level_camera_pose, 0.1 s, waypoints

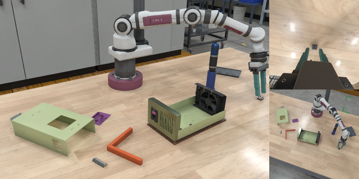R 549 547 1092, 16 96 -22, 81 0 59, 35. Camera 583, 0 44 90, 100 0 0
R637637523516596478581500559035

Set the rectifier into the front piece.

hold
